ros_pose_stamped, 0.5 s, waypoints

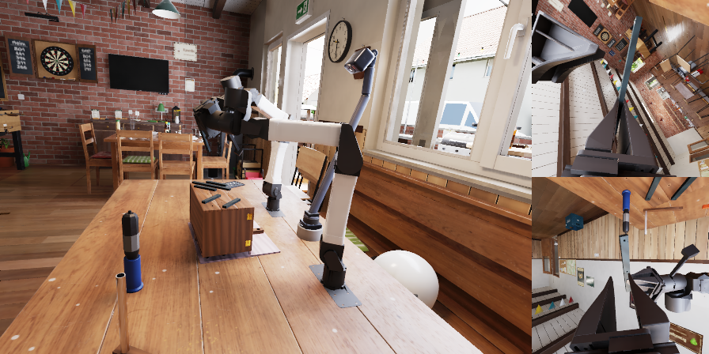R 385 -92 391, 59 72 -38, -81 56 -20, 26. L 425 -5 407, 55 -83 6, 70 42 -58, 6. Camera 474 923 483, -28 -93 -24, -96 27 7
right_pose: {position: {x: 0.3854, y: -0.0916, z: 0.3906}, orientation: {x: -0.433, y: 0.708, z: 0.184, w: 0.527}}
right_gripper: {position: 0.0257}
left_pose: {position: {x: 0.4245, y: -0.0053, z: 0.4071}, orientation: {x: 0.128, y: 0.674, z: -0.523, w: 0.505}}
left_gripper: {position: 0.0063}

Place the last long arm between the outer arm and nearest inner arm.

right_pose: {position: {x: 0.4014, y: -0.0752, z: 0.3832}, orientation: {x: -0.419, y: 0.713, z: 0.184, w: 0.531}}
right_gripper: {position: 0.0256}
left_pose: {position: {x: 0.4494, y: 0.0130, z: 0.3952}, orientation: {x: 0.008, y: 0.696, z: -0.541, w: 0.472}}
left_gripper: {position: 0.0000}
